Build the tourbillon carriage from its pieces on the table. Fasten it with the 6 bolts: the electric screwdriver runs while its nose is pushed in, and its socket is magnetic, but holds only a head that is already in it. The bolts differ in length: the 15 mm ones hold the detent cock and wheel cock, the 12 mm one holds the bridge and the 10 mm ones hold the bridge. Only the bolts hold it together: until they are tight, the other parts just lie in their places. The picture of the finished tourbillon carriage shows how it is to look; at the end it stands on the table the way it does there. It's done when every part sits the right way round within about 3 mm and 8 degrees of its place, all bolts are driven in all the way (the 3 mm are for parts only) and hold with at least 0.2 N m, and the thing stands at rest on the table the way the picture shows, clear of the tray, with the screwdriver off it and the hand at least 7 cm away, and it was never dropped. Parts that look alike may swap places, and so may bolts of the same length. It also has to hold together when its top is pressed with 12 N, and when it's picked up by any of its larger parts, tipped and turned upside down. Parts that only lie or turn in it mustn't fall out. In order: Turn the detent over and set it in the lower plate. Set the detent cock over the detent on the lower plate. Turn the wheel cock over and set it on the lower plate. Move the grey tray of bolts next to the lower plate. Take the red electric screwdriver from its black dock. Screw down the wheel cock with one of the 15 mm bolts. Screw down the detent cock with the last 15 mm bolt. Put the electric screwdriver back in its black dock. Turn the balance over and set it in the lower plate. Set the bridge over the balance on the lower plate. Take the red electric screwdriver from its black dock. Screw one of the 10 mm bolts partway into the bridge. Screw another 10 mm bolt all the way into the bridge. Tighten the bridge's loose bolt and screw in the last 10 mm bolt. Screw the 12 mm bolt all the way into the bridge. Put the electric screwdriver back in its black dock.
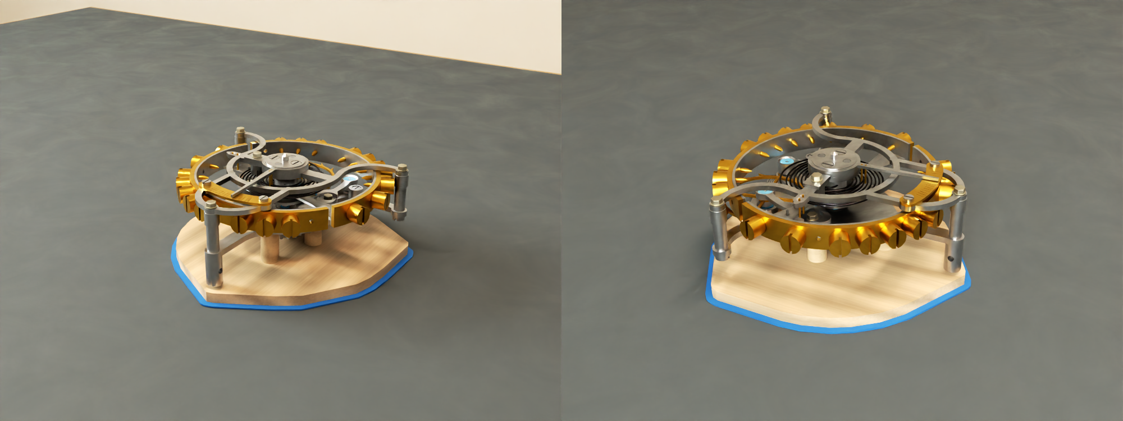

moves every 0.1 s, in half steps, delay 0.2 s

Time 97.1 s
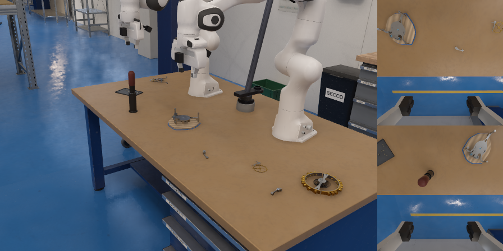C524 R433587684500600500556500417080e512514772 L501598600500600500556499417080e612513632

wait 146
L504504497500502500500
L515512493500506500500
L531526484500512500500
L550542472500522500500
L565556459500528500497
L572560453500530500500
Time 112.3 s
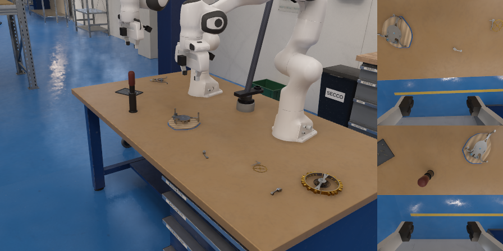C524 R433587684500600500556500417080e512514772 L507603597500600500548499412080e615513632

L574562451500532500500
L574564453500532500500
L574564453500532500500
L572566453500530500500
L572566451498530500496
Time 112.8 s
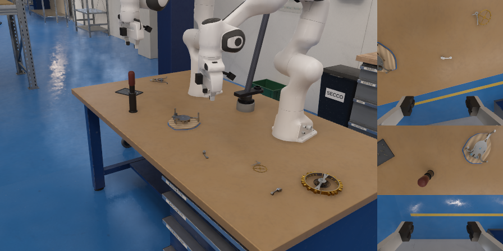C524 R433587684500600500556500417080e512514772 L526619584500600500520500402077e621513632

L572564449498530500500
L572562449500532500495
L574564453500532500500
L575564457500530500500
L575562455498530500500
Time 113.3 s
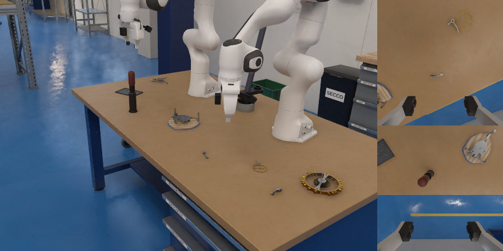C524 R433587684500600500556500417080e512514772 L545636572500600500491500400072e619513627

L575562455498530498500
L577562454498532498503
L575564457500532500496
L572564459500530500500
L561562466500524498500
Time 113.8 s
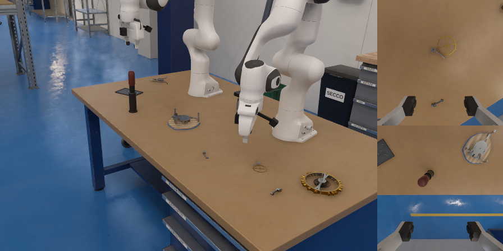C524 R433587684500600500556500417080e512514772 L564652560499600500462500407073e612515618

L540560474498516498500
L521554484498508500500
L507548495
L500536498
hold
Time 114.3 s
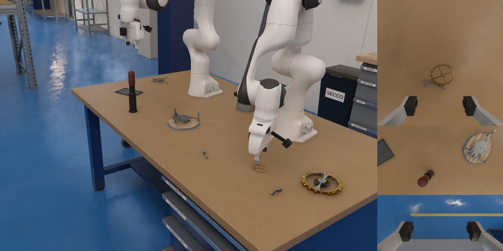C524 R433587684500600500556500417080e512514772 L574666554499600500450499414068e598520607

hold
hold
hold
hold
hold
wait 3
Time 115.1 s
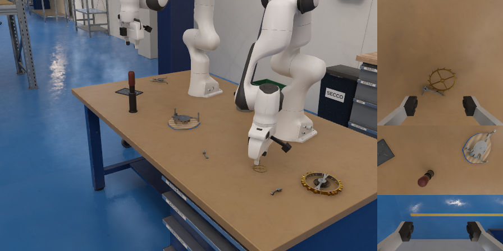C524 R433587684500600500556500417080e512514772 L574669555499600500450499413068e596522606

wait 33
L502506498
L501520494500504500500
L502532491500508500500
L501534494500510500500
L502528498
L500520500
L500514500500500500500
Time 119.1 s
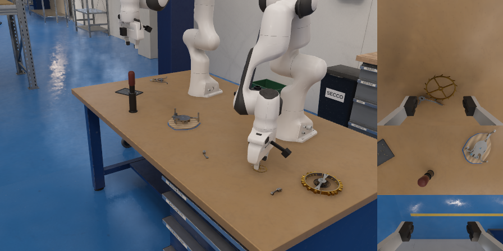C524 R433587684500600500556500417080e512514772 L574675553500600500445500416068e592526598

L500510500
L500506500
L500504500
hold
L500502500
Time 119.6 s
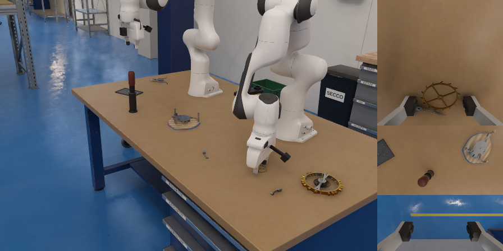C524 R433587684500600500556500417080e512514772 L574678553500600500445500416068e591528596

L500502500
L500504500
hold
L500502500
hold
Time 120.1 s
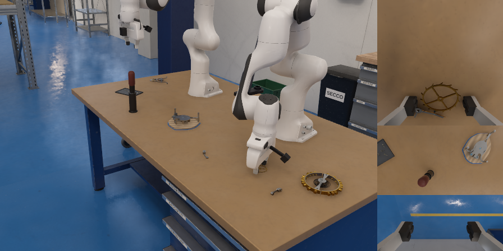C524 R433587684500600500556500417080e512514772 L574678553500600500445500416068e591528595

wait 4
Le525500481
hold
hold
L500502502
R500500500 L502500502
hold
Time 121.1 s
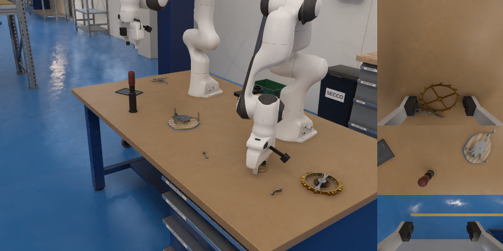C524 R433587684500600500556500417080e512514772 L574678553500600500445500416068e594528593

L500500500500500500492
R500500500
hold
L500500500500500500492
hold
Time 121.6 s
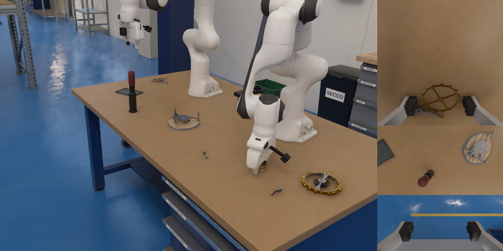C524 R433587684500600500556500417080e512514772 L574678553500600500445500416060e595528593

L500500500500500500492
hold
hold
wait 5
Le517500491
hold
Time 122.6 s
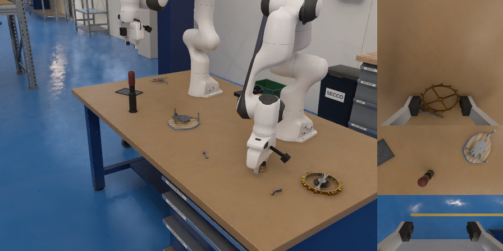C524 R433587684500600500556500417080e512514772 L574678553500600500445500416058e595528593

hold
hold
L500500500
hold
hold
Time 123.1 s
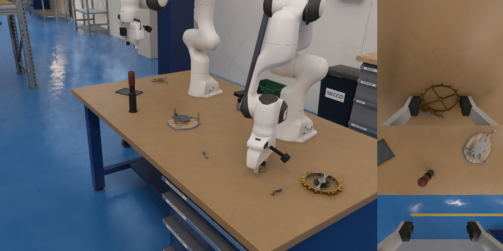C524 R433587684500600500556500417080e512514772 L574678553500600500445500416058e597528592

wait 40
R507504495498502498500 L500490500
R520510486491504494500 L500474500
R543520471483506487500 L495452505502502502500
R567528456474510481496 L489436514509504506500
R581534447469514478500 L475432529519508513500
R577534448469514476500 L459440549529512521500
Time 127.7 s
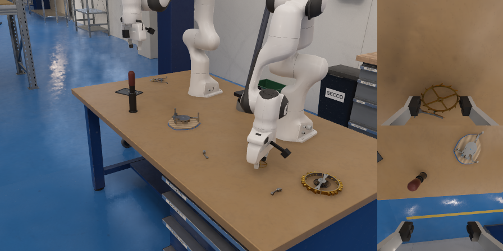C524 R442591678508599489551486415079e514514773 L573670555498600502444500417058e602522600

R575534448468514474500 L446450566538516527500
R583536445466514472500 L435454576543520534500
R589538444466514470497 L428452579549520541500
R593540443465514468507 L424450582550520545500
R590540441467512466500 L422446583548518548500
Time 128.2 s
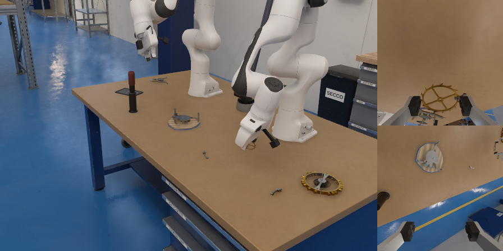C524 R463600664528587459533451419073e516513774 L560656571476591535431509428058e607516613

R588540440466512464500 L422448581547516550500
R586540438466512464497 L424450580547516550500
R590540441468510463507 L426452582545514552500
R591538443470510463505 L429450585545510554500
R591538443470508463500 L430450587543508555500
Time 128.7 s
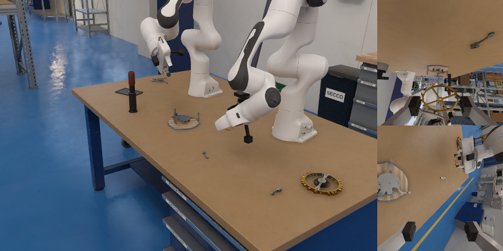C524 R486611649545559433505424435072e513515766 L540643592453555569418502443058e606517611

R585536445473506467514 L431450585543506555500
R569532448479504476500 L429450583543504555500
R550526453487502484500 L430452579543502555500
R535520460 L433456576541500551500
R524512469497500496503 L444462566536496546500
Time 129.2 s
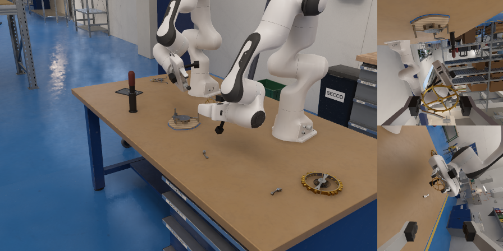C524 R505619636553533422481414452068e509519752 L522631614444501583418483445058e600524597

R513504483 L459470549527496533500
R505502495 L475480527518498521500
R500500500500500500497 L488490513510500510500
R500500500
hold
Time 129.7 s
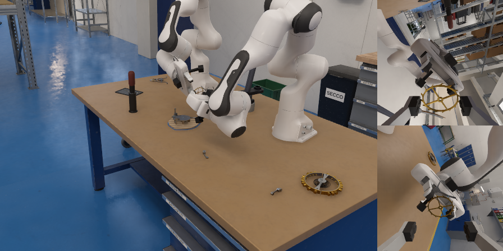C524 R508621632553531421480414453068e508521748 L513624624447470579425474439058e594533586

hold
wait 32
R504502491
R512508479
R519512472
R517512472500502500500
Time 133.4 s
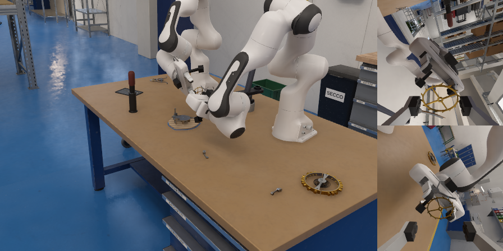C524 R509622630554531421480414452068e507522747 L513624624447469579425474439058e594533586

R512508479
R509504486
R506502491
R505504493
R505504495
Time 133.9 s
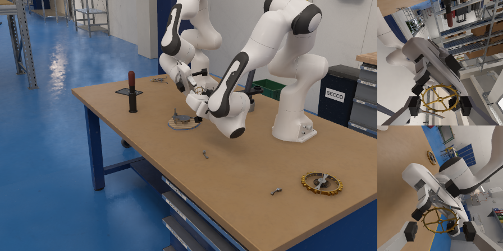C524 R512624625553531421480414453068e507524743 L513624624447469579425474439058e594533586

R503502495500500500492
R503500495
R500500498500500500492
R500500500500500500492
hold
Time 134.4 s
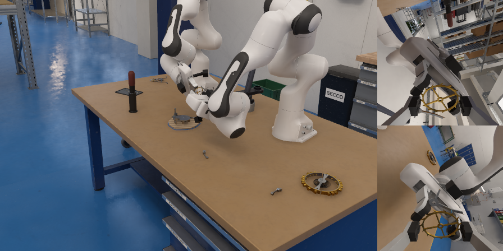C524 R513624624553531421480414453058e507525742 L513624624447469579425474439058e594533586

hold
R500500500500500500492
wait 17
L500500500500498500515
L500500500500500500508
L500500500500500500500
hold
hold
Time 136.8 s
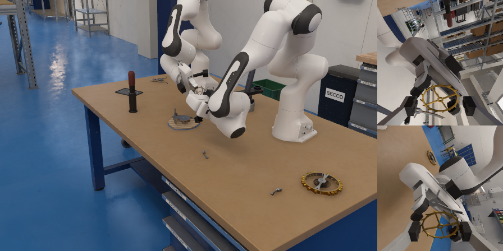C524 R513624624553531421480414453058e507525742 L513624624447469579425474439072e594533586

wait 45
R494496509 L506504491
R486492521 L516508477
R476496533502498512500 L526516458498500498500
R472510542506492529500 L534522446495500495500
R468530545508480551500 L540526435483502485500
